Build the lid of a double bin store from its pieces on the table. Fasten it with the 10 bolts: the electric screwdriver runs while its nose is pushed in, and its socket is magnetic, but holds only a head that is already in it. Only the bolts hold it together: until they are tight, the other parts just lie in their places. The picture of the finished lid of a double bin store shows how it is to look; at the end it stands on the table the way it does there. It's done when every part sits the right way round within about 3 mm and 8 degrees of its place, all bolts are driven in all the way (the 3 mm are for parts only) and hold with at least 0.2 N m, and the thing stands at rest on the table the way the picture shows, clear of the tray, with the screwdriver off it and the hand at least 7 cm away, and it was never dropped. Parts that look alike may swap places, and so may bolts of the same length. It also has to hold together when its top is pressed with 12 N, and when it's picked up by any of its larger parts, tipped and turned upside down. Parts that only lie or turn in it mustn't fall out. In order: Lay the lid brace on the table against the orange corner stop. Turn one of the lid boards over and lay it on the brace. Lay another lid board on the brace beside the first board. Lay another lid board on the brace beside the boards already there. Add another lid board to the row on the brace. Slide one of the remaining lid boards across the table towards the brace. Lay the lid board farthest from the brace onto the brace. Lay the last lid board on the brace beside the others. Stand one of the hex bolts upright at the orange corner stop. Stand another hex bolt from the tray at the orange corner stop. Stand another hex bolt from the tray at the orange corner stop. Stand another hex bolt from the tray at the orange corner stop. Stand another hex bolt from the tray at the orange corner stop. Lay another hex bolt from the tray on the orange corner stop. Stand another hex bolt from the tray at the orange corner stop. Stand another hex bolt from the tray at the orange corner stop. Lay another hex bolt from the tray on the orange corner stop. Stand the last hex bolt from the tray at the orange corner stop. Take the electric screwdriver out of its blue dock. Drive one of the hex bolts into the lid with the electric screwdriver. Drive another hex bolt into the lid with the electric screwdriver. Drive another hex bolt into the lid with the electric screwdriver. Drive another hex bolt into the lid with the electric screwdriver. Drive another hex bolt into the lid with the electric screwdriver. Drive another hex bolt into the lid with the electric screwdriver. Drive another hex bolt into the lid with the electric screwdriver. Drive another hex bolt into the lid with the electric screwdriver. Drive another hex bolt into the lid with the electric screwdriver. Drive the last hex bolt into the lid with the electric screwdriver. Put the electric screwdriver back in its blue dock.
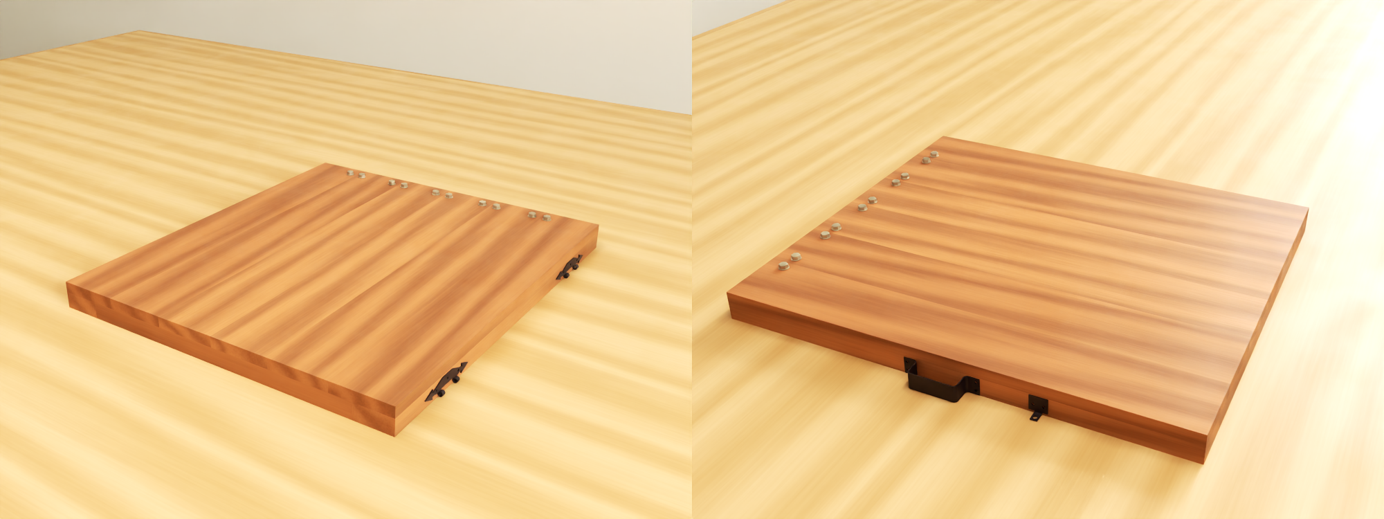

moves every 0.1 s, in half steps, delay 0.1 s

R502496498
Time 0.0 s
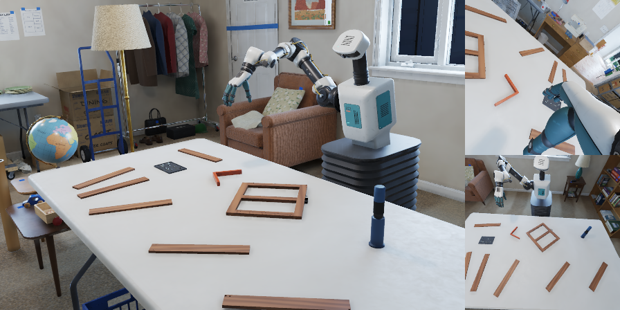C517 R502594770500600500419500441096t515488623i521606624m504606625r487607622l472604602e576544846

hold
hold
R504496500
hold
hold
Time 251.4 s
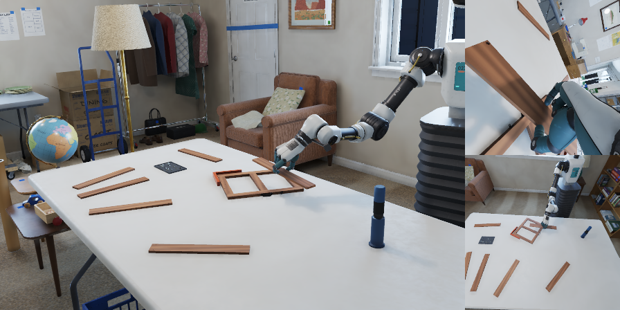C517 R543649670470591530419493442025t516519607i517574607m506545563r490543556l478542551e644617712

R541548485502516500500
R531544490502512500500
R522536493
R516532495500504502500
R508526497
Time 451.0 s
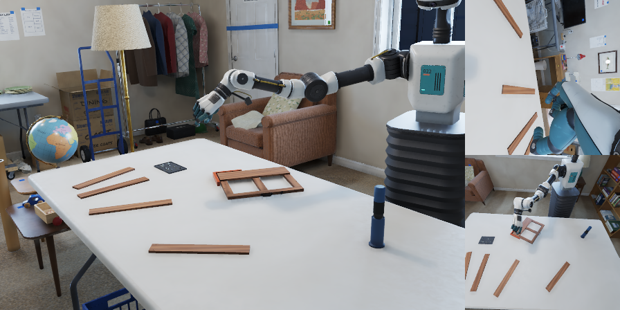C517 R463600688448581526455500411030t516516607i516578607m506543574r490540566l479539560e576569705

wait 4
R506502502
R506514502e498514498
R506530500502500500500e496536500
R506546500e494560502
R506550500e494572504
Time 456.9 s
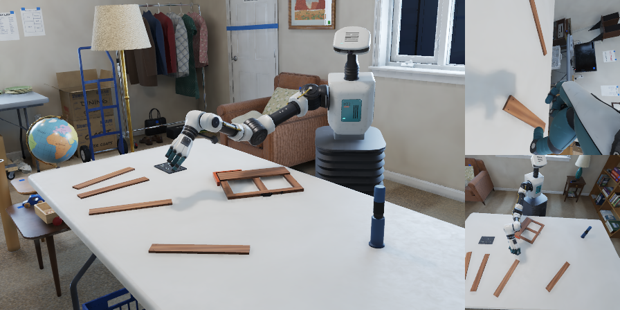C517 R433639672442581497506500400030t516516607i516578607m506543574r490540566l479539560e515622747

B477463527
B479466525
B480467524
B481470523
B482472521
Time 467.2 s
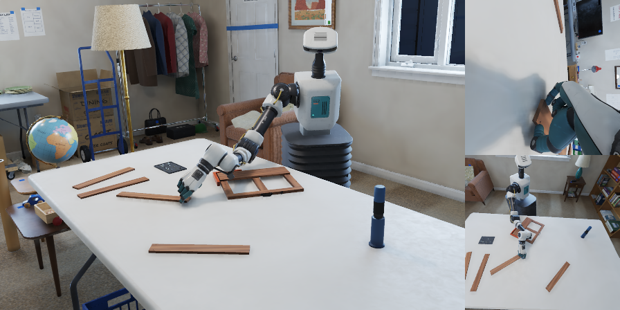C517 R445670669445581521463499407025t516520607i516574607m506545562r490543556l478542550e511647752

R533496510502530500500
R535498510502530500500
R533496508500530500500
R531498508500528502500
R526496506500524502500
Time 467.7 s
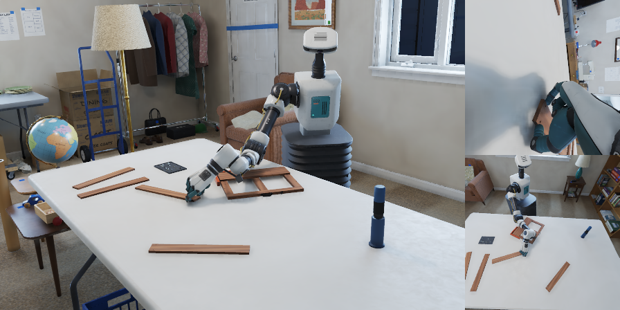C517 R453670672453581535440500420025t516520607i516574607m506545562r490543556l478542550e519646747

R522496507500520500500
R518498507500516500500
R514498505500514500500
R512500505500510500500
hold
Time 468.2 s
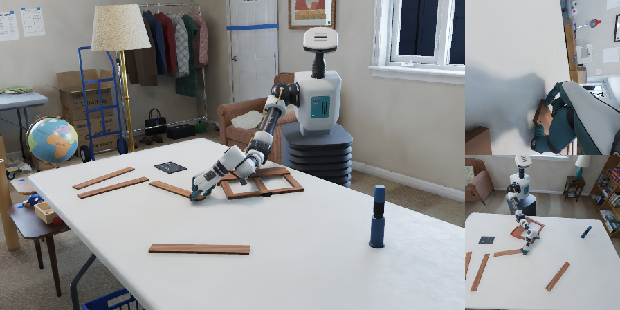C517 R458671673458581542429499430025t516520607i516574607m506545562r490543556l478542550e522645743

hold
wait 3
Rt502510497
hold
Rt501507498i501493498
Rt500501500i500498500
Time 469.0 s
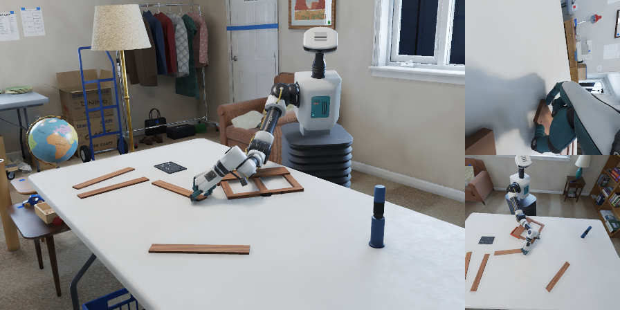C517 R458671673459581542428499431025t515520606i516575607m506545562r490543556l478542550e522645743

Rt499498500i500501500
Rt499497501i500503500
hold
hold
Rt501499500
hold
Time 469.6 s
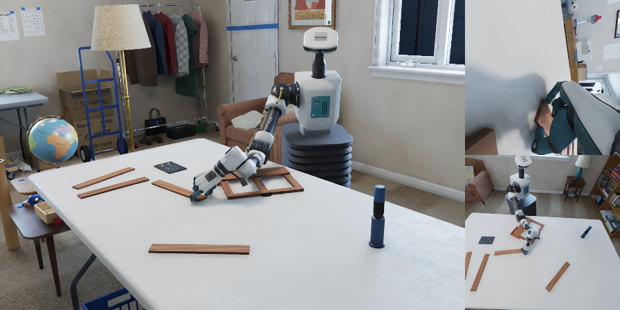C517 R458671673459581542428499431029t515517607i516578607m506545562r490543556l478542550e522645743

hold
hold
hold
Ri499500500
hold
Rt501500501
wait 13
Rt500499500
hold
hold
hold
hold
hold
hold
Rt499500500
hold
hold
hold
Rt501500500
hold
hold
hold
hold
hold
hold
hold
hold
Rt501500500
Rt501500501
hold
hold
R502494502t501500500
R502490502
R502486502t501500500
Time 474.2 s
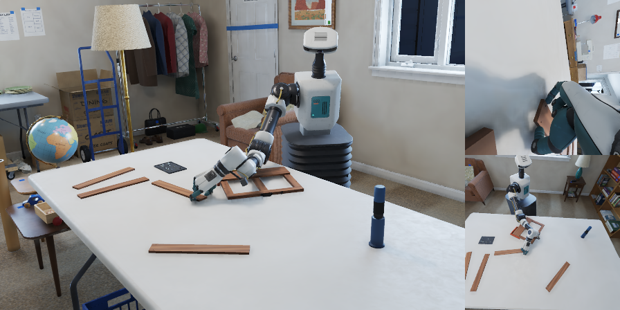C517 R458671673459581542428500431029t515517607i516578607m506545562r490543556l478542550e522645743

R502482502m500499503r500498502l500499502
R500478502t500499500m500498507r500499504l500498505
R500472504m500498508r500498507l500499504
R498468504m500499507l501499506
R496464502498500498500m500500505r500500504
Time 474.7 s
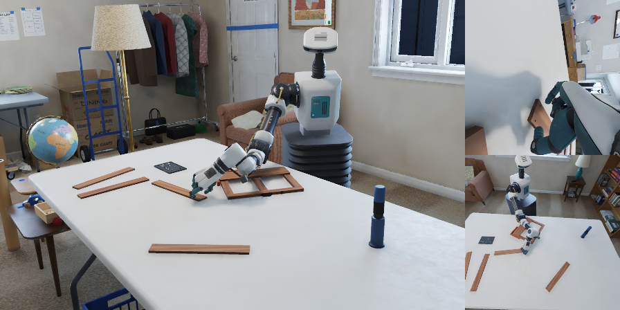C517 R458666673459581542428499431029t515516607i516578607m506543570r490541561l478540555e522644743

R488462505493498492500t501499500r500500502l501499504
R482464507487494487500i500501501m500501502r500500502l500500502
R477470510481490481500l500500501
R475476512476490478500r500500502
R475480512476488474500r500499501
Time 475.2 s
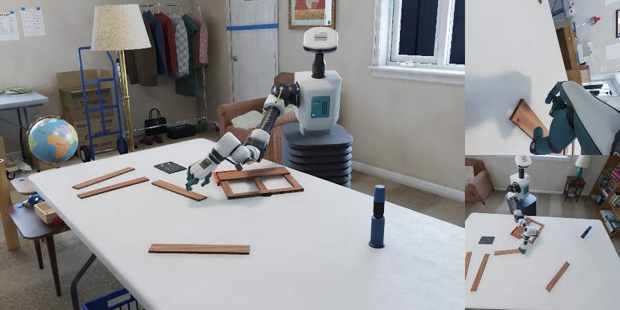C517 R454659674466588532431500428031t516516607i516579608m506544574r490541565l479539559e513643747

R475484510476488474500
R476488508478490475500
R478490505480490477500
R480492505483492479500
R482492507485492481500
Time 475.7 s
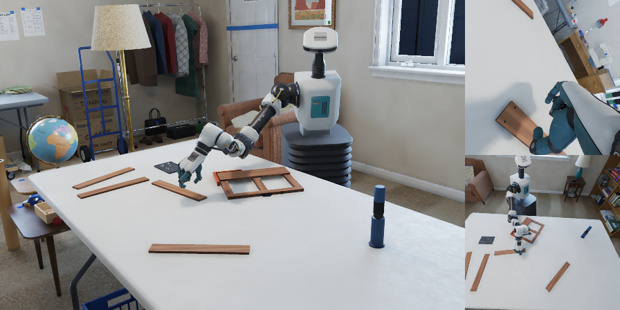C517 R448658674484598513438500421031t516516607i516579608m506544574r490540566l479539559e499639757

R486496507487494483500
R488494507487494485500
R490496507491494489500
R490494507493496490500
R492496505493498492500
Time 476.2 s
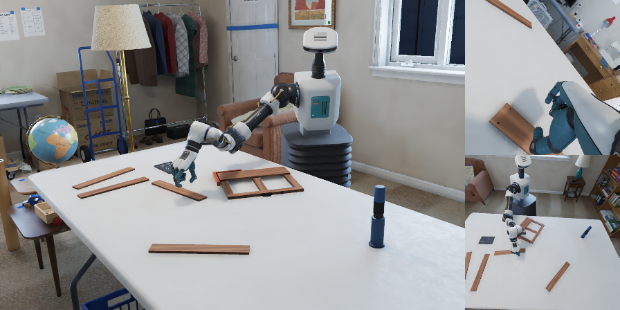C517 R445657675497600503442500418031t516516607i516579608m506544574r490540566l479539559e491635764

R494496504
R496496504498498498500
hold
hold
hold
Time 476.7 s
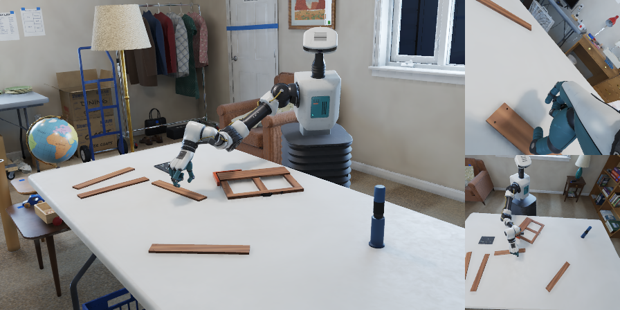C517 R444657675500600500443500417031t516516607i516579608m506544574r490540566l479539559e490634765

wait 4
B502504492
B507513475
B511522458
B514526451
B513525453
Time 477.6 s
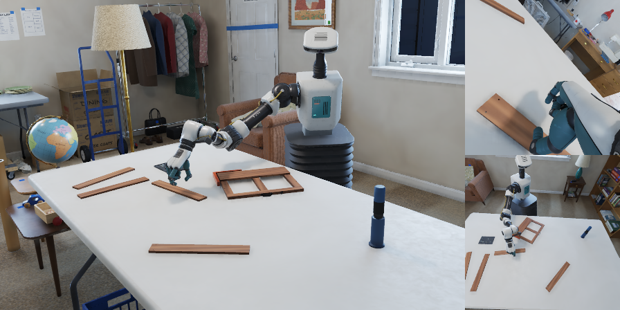C517 R439658686500600500437500423031t516516607i516579608m506544574r490540566l479539559e493635773

B510519465
B504509483
hold
hold
hold
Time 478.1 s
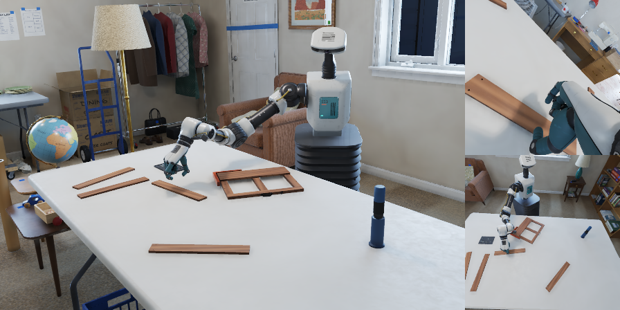C517 R434658696500600500430500428031t516516607i516579608m506544574r490540566l479539559e495634777

hold
hold
hold
hold
hold
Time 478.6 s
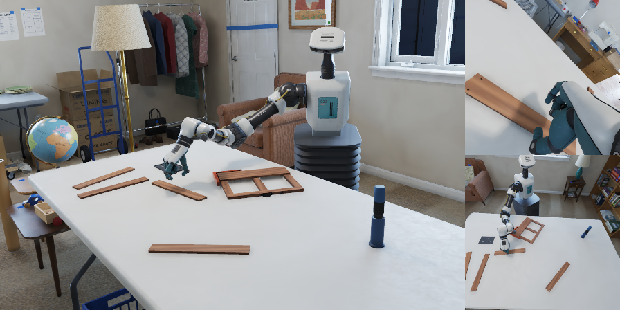C517 R435658696500600500430500428031t516516607i516579608m506544574r490540566l479539559e495634777

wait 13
R504504502
R506520500
R506536500
R502544500
R500542502
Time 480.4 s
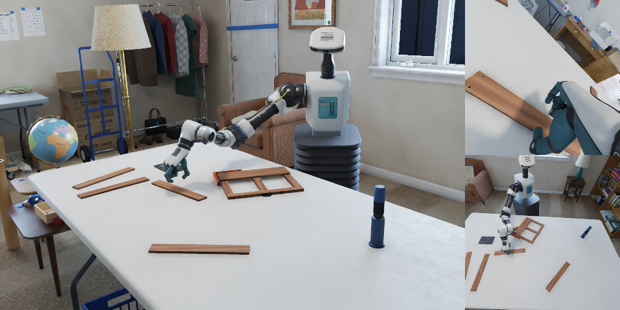C517 R435663696500600500431500428031t516516607i516579608m506544574r490540566l479539559e497637778

R500536500
R502530500
R504522502
R504510502
R502502502
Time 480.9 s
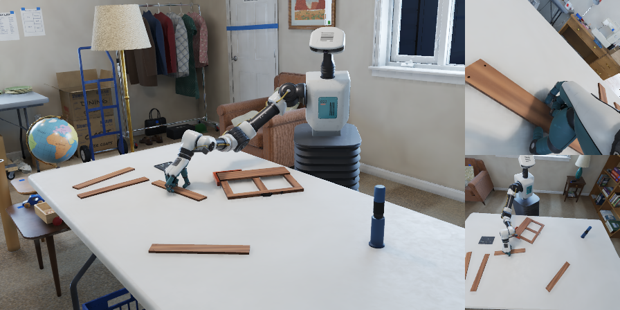C517 R435672696500600500431500428031t516515607i516579608m506544574r490540566l479539559e498639778

hold
hold
Ri500499500
Rt499500500
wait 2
Rt500501500i500499500
Rt500506499i501494498m500500498r500500499l500500499
R502498502t501511498i502490497m500500497r500500497l500500497
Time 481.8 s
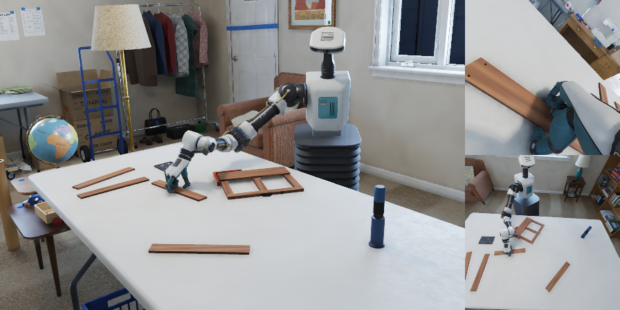C517 R435672695500600500430500428029t516516607i516577607m506544574r490540566l479539559e498639777

Rt501512498i502489497m500500497l501500497
Rt501511498i501490498m500500497r500500497
R504496502m500500497r500500497l501501498
Rt501511497i501490497m500500497l500500498
R502498502i502489497m500500497r500500497l500500498
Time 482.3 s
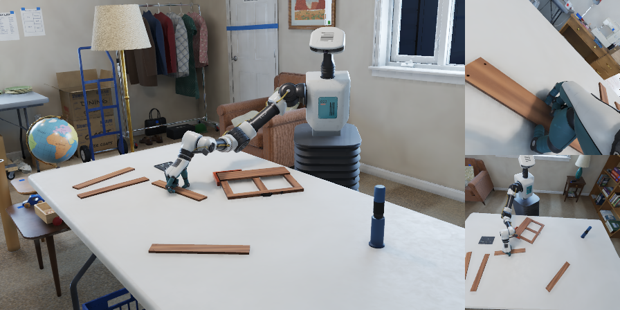C517 R435672695500600500431500428025t516520607i516574607m506544569r490540561l479540555e498639778

Rm500500497r500500497l500500498
Rm500500497l500501498
Rm500500497r500501498l500501498
Rm500500497r500501498l500501498
R502500502m500501498
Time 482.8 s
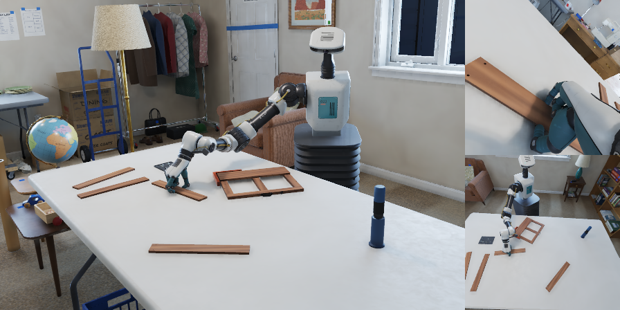C517 R435672696499600500430500428025t516520607i517574607m507544564r490541558l479541552e498639778

Rr499501499l500501499
R502498502
Rr499502499
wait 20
R502496502
R502492502
R504486502
R504480500
R502476502
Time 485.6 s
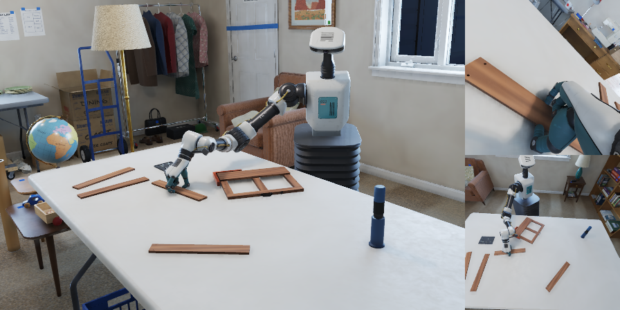C517 R435671695500600500431500428025t516520607i517574607m506545563r490543556l478542551e498639778

R502472502
R502468502t501511497
R502462502
R502460502
R502458502
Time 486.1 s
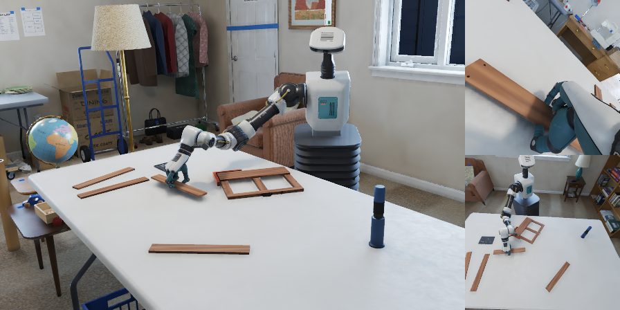C517 R435664695500600500430500428025t516520607i517574607m506545563r490543556l478542551e497637777

R502462502
R502468502
R502476502
R502480504
hold
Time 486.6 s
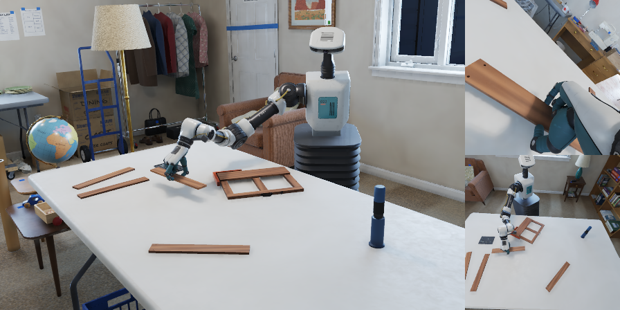C517 R435658695500600500430500428025t516520607i517574607m506545563r490543556l478542551e495634776

hold
hold
hold
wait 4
B502503499
B506508498
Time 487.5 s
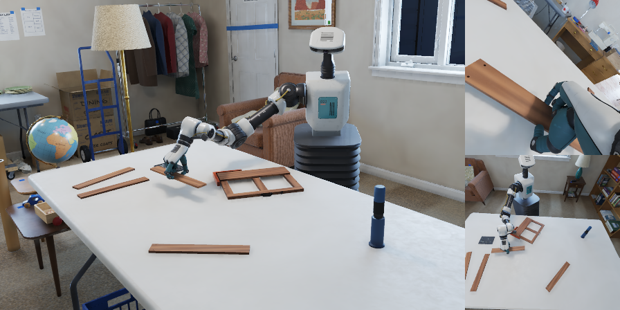C517 R435657696500600500430500428025t516520607i517574607m506545563r490543556l478542551e496634776

B511514496
B516520494
B520525492
B524530490
B528535489
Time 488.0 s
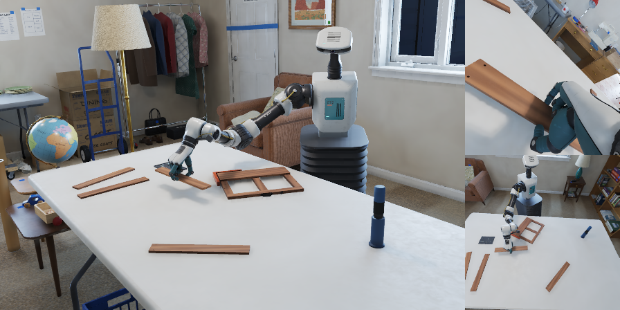C517 R442657689500600500429500430025t516520607i517574607m506545563r490543556l478542551e505634768

B532540487
B535543486
B538547485
B540550485
B542553484
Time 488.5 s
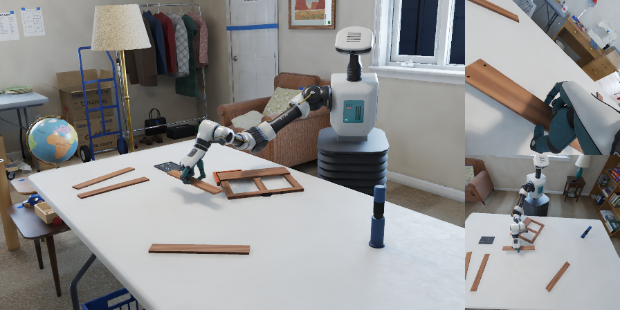C517 R456657676500600500425500434025t516520607i517574607m506545563r490543556l478542551e523634751

B544554483
B546557482
B546557482
B546557482
B545556482
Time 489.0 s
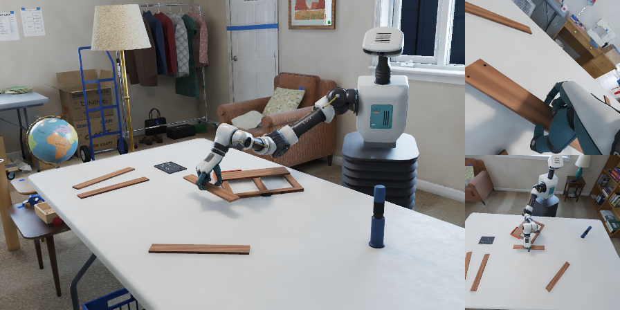C517 R475657655500600500421500439025t516520607i517574607m506545563r490543556l478542551e545634728

B545555482
Ri501489496 B544555482
B543553483
R504494500 B540550485
B537546486
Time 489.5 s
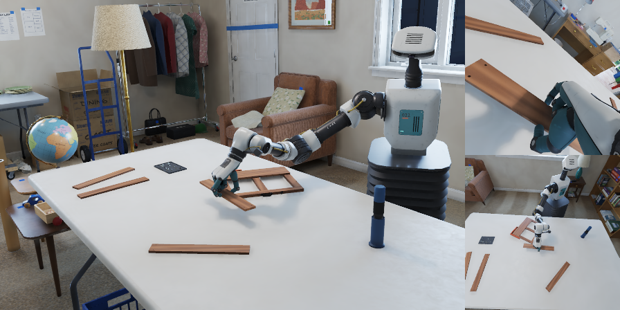C517 R490657637500600500417500444025t516520607i516574607m506545563r490543556l478542551e564634705

B534543486
B531539487
B527534490
B524530491
B520524492
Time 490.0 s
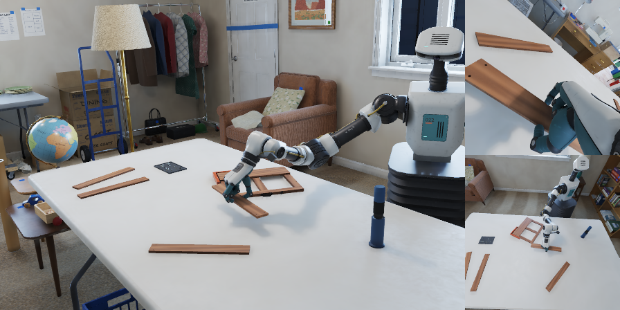C517 R498657625500600500415500448025t516520607i516574607m506545563r490543556l478542551e577634689

B515519494
B510513496
B505507498
hold
hold
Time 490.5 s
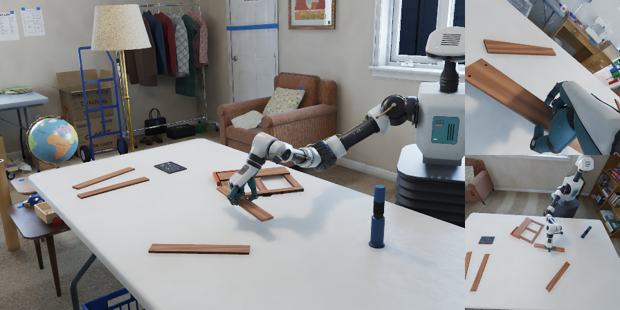C517 R501657621500600500414500449025t516520607i516574607m506545563r490543556l478542551e580634684

hold
hold
hold
hold
hold
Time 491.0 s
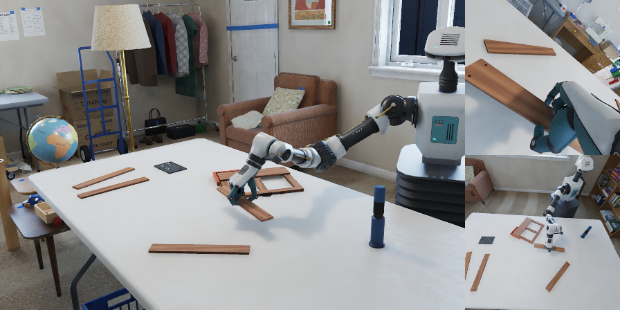C517 R501657621500600500414500449025t516520607i516574607m506545563r490543556l478542551e581634683

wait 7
R504488502
R504474502e504480494
R502458502498500500500e507462489
R502442502e509446487
R504442502e513440485
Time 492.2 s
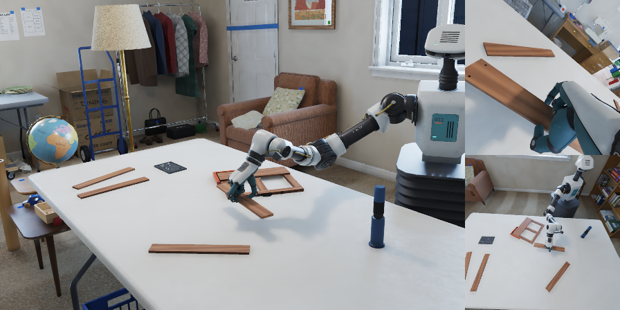C517 R501651621500600500414499449025t516520607i516574607m506545563r490543556l478542551e581628683

R504434500e515430481
R504430500e515420483
R504424500500500502500e517410485
R504424500e519402487
R504426502e521394487
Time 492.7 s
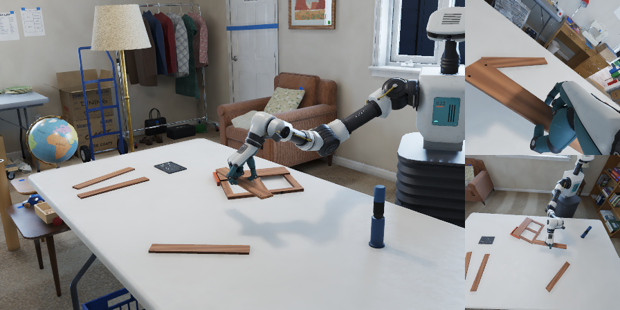C517 R501634621500600499414500449025t516520607i516574607m506545563r490543556l478542551e583612679

R504432502e523392490
R504438502e524394494
R506450502e524400496
R506460502500500502500e522410501
R506472502e520424501
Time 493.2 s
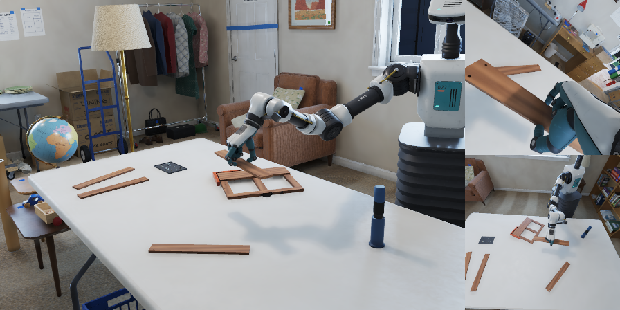C517 R501619621500600500414500448025t516520607i516574607m506545563r490543556l478542551e584597676

Rt500511497e518444503
R504496502500502502500e514462503
hold
hold
hold
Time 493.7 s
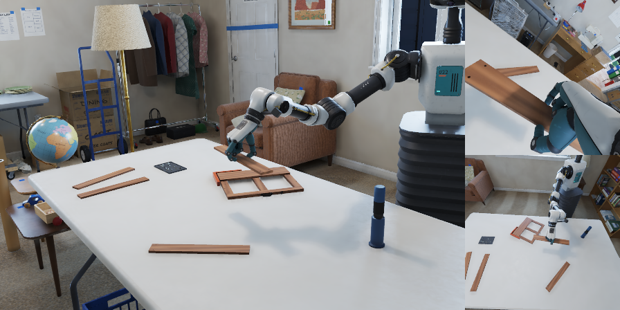C517 R501617621500600500414500449025t516520607i516574607m506545563r490543556l478542551e587590677

hold
hold
R504492502
hold
R504494504
